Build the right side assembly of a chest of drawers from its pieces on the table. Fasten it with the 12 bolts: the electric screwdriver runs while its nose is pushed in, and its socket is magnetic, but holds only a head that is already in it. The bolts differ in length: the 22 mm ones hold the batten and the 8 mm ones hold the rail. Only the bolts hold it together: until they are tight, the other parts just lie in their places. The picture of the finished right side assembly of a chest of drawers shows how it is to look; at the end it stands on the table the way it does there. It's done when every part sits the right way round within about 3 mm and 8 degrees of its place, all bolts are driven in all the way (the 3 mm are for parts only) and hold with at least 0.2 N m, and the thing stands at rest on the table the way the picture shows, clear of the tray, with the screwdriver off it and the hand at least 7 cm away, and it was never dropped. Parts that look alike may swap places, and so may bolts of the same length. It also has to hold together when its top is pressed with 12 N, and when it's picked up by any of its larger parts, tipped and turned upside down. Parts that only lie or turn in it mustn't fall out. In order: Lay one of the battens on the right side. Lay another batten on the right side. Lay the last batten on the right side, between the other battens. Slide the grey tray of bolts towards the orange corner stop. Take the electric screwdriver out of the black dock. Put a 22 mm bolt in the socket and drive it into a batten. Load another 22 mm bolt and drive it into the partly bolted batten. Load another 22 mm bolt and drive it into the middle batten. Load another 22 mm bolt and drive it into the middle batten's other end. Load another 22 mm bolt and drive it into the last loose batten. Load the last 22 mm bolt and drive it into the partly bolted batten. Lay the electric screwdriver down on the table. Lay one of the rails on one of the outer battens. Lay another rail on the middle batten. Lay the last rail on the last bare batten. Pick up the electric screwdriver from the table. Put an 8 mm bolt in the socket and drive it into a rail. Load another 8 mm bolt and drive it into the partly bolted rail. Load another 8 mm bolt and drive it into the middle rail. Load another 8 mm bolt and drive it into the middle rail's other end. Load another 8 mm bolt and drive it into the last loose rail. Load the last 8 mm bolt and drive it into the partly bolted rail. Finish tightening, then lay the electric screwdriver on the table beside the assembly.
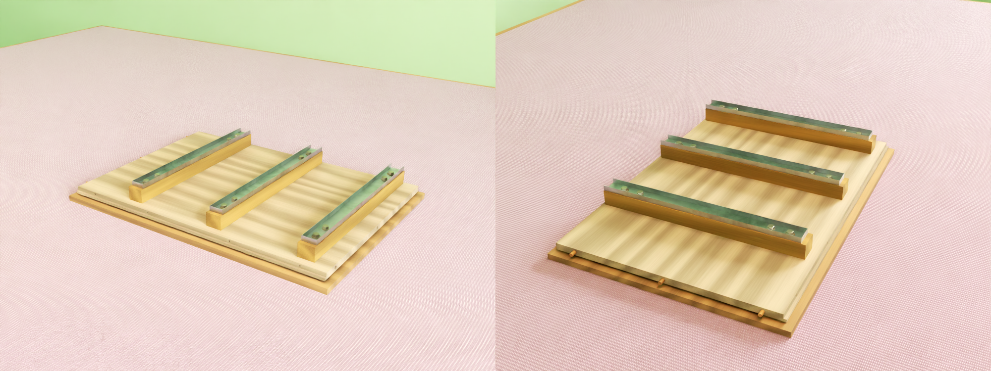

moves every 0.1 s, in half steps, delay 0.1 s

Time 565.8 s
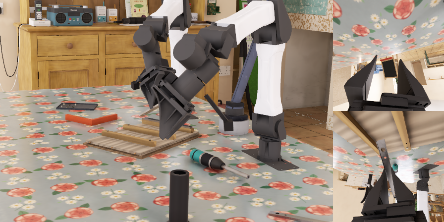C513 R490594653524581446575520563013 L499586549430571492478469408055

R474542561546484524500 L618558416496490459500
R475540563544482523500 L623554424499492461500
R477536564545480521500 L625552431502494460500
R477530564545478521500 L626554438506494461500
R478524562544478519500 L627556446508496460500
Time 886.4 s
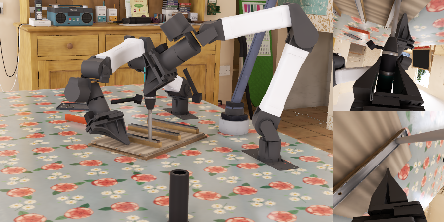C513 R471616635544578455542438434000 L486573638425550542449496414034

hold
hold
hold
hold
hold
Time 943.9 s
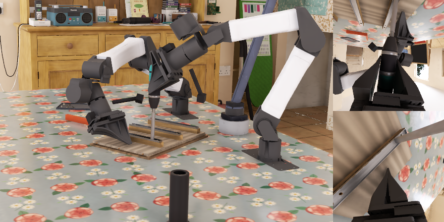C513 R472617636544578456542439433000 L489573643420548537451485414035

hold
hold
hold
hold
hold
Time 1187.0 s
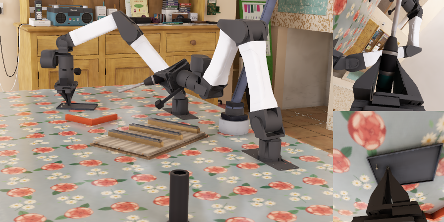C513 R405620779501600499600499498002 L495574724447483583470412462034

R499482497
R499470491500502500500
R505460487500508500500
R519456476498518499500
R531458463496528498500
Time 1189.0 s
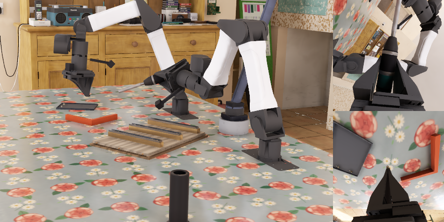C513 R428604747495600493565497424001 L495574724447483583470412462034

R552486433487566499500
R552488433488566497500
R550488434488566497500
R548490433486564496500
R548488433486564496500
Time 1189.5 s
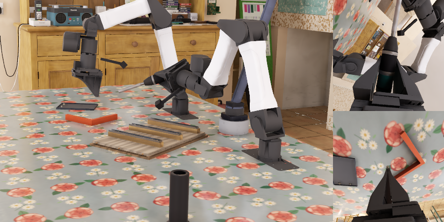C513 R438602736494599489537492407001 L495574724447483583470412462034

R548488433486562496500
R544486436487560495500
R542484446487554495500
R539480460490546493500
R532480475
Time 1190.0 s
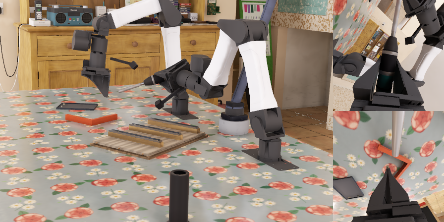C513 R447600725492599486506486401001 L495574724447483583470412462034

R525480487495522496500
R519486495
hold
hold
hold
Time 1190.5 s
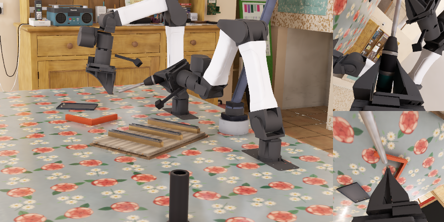C513 R451597723491598484492483402001 L495574724447483583470412462034

hold
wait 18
R510498498
R518496499
R524496499
R529494499
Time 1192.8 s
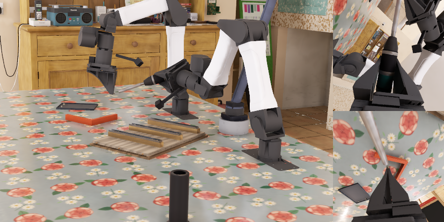C513 R452597723491598484492483402001 L495574724447483583470412462034

R529494499
R524494499
R520492500
R514490502
R512488503
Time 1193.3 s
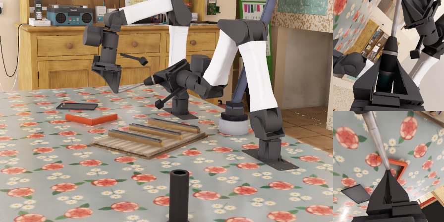C513 R456596723491598484492483402001 L495574724447483583470412462034

R512488507
R512488507
R512488507
hold
R514492504
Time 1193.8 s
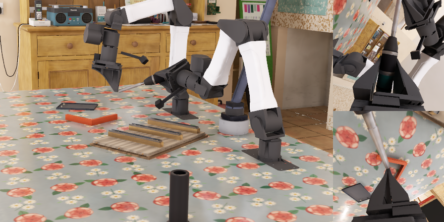C513 R456594723490598484491483402001 L496574724447482583471412462034

hold
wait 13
R519496502503498488500 L497474492508496508500
R536496502506494470500 L488484482505488504500
R547496502512490455500 L480490476504484502500
R550496504516486446500 L480492474
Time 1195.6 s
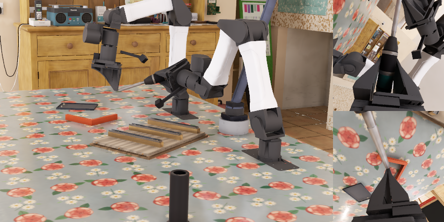C513 R456594723494599485491484402001 L495573724447482583471412462034

R548494505510488446500
R547490507493496456500
R545486506475504468500
R543484501460510476500
R540484498451514483500
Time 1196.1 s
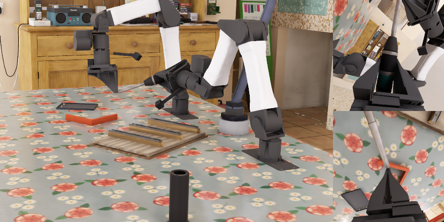C513 R457595723510598483489484402001 L495574724446483583471412463034

R536484491445514485500
R531484489444514489500
R530484487446512490500
R528482486452510490500
hold
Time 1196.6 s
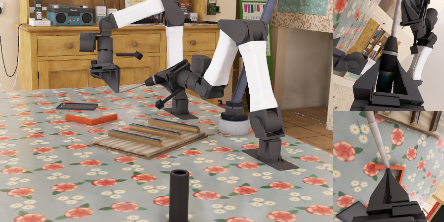C513 R457595724506589455478457412001 L496574724447483583470412463034

R528482486476500490500
hold
hold
hold
hold
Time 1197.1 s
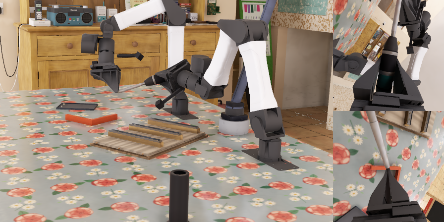C513 R457595723504585447478449417001 L495574724447483583471412463034

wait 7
R533486494489500485500
R534484493478506484500 L482486481
R532484492467510486500
R531484489453514487500
R525482487446518490500 L480484481
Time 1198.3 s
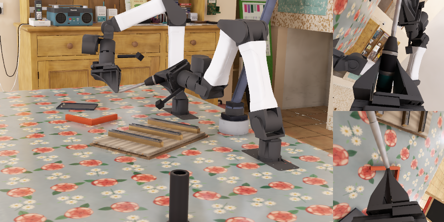C513 R457595723502582443476445420001 L495574724447483583470412463034

R521480485442518493500
R515476485446516494500
hold
R515476485470504494500
hold
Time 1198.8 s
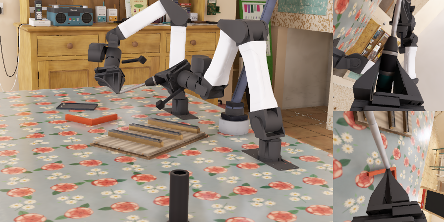C513 R457595723494565424468427440001 L496575724447483583470412463034

hold
hold
hold
hold
hold
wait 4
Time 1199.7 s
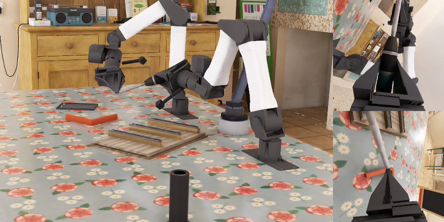C513 R457595722492562422469424443001 L495574724446483583471412463034

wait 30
R519482491 L484480482505488504500
R509490495493500497500 L493470491508494508500
R498496499497500503525 L501462498509498510500
R496498498498500504500 L502460501511500511500
hold
hold
R499496502
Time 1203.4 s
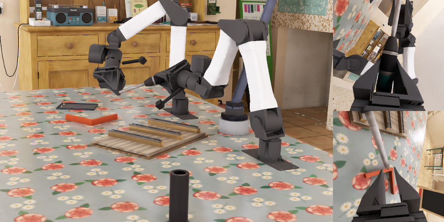C513 R457595722492561421469423443026 L495574724446483583471412463034

R501494507500500500500 L498462495
R505488515503498499500 L497462492511498509500
R503482519504496500500
R500476515508490501500 L499462493
R490472498512482503500 L495460491513498505500
R482466475515474506500 L490460487513498499500
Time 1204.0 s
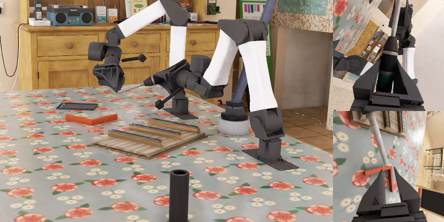C513 R455592724491562422471423443026 L495574724446483582471412463034

R477462451517468512500 L483456480515496489500
R479464432519466512500 L474454474516494478500
R486472420519466512500 L467454466516490468500
R493486414520466509500 L463458458515488459500
R503510416523466508500 L465466450514486452500
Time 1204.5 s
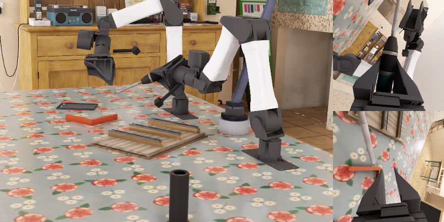C513 R451584715500567426491426433026 L492570721442485580464416459034

R511530422525464508500 L469476441513484449500
R526546428525464506500 L477482436514484447500
R535554432525464506500 L485486433515482445500
R543558436527462507500 L493484430516480446500
R546560437527462509500 L501482426518478447500
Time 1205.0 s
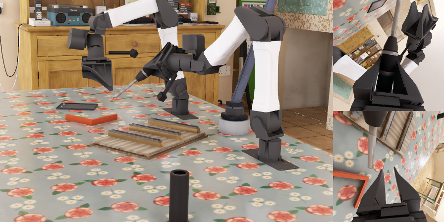C513 R454588698515575436512434426026 L486565710433498574447432450034

R546558437525462513500 L509484423518478447500
R548556438522462514503 L514486421518476447500
R550554434522462516500 L522488418519474450500
R552550433521462518489 L529490417519472450500
R552544429520460519500 L538492412519472450500
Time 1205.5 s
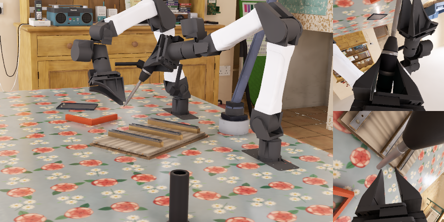C513 R465597685527584452533445423029 L487561696426514566436455438034

R551536426518462519490 L543492410521470450500
R551532422516462520500 L547492409520468452500
R553532422515464521496 L552496409522468453500
R558532425513464521500 L558500409521466455500
R558534431511466520495 L560504415520468458500
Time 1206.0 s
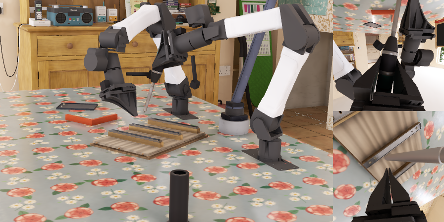C513 R477603668529590467558456431003 L494560679422530555439480424034

R552538444509472519500 L557514428517472464500
R540542458506480516500 L544522447514480471500
R523546477506488511500 L524524464513488484500
R505546487 L505520478510494496500
R497540492 L493510491
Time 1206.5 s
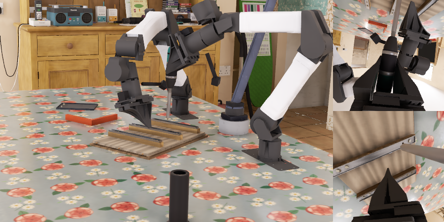C513 R487610657526594477573465441000 L503563666422543545449498414034

R495532496 L488496502
R495522496 L485484509
R495514496498500504500
hold
hold
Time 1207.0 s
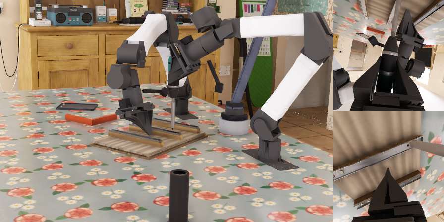C513 R488615657525594477574467442000 L504569663423547544450500413034

L485468511
hold
hold
hold
hold
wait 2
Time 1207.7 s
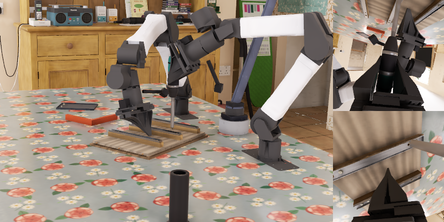C513 R488615657524594477574467442000 L504568663423546544450500413034

hold
hold
hold
hold
hold
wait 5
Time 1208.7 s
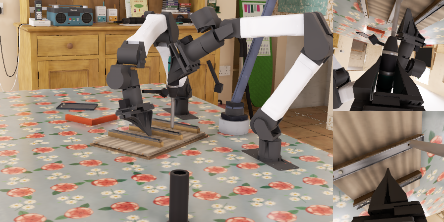C513 R488615657524594477574467442000 L504568663423546544450500413034

hold
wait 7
L486470507
L486472503
L487474499
L487476499
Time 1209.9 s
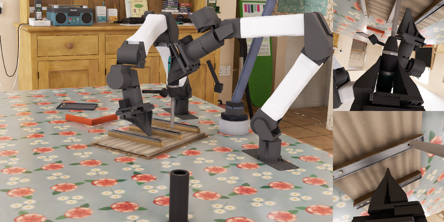C513 R488615657524594477574467442000 L503568662423546544451500413034

L488476502
hold
hold
hold
hold
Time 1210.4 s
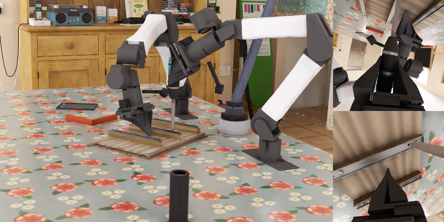C513 R488615657524594477574467442000 L504569661423546544451501413034

hold
hold
hold
hold
hold
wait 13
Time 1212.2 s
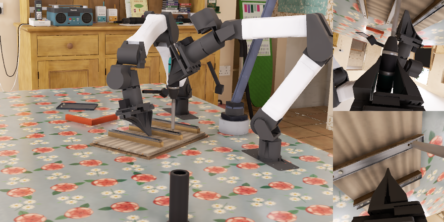C513 R488615657524594477574467442000 L504569661423546544451501413034

hold
hold
hold
L482474507
L478476506
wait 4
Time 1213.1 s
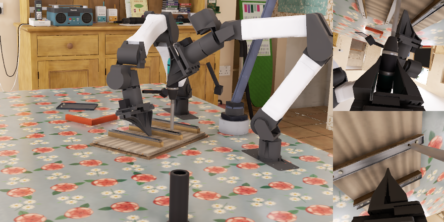C513 R488615657524594477574467442000 L503570660423546544451501413034

hold
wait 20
L485474509
L487474510
L488476508
L488476508
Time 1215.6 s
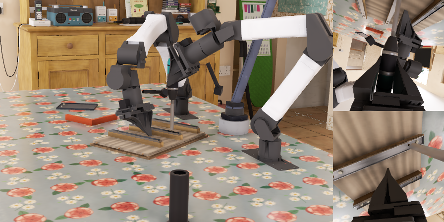C513 R488615657524594477574467442000 L503570660423546544451501413034

L487478510
L485478511
L485478511
L483478508
L483476508
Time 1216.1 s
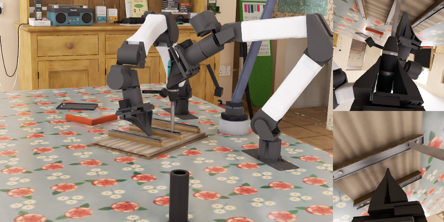C513 R488615657524594477574467442000 L503571660423546544451501413034

hold
hold
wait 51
L487474510503502512500
L486478512502502512500
L487480510500500511500
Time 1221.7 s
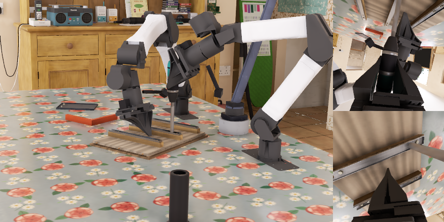C513 R488615657524594477574467442000 L503572660423546545451501413034

L488482508499498508500
L487482505499498508500
hold
hold
hold
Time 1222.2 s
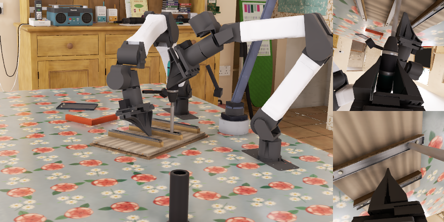C513 R488615657524594477574467442000 L503572661423547544450500413034

hold
hold
hold
hold
hold
hold
hold
hold
hold
hold
hold
hold
hold
hold
hold
R496502498
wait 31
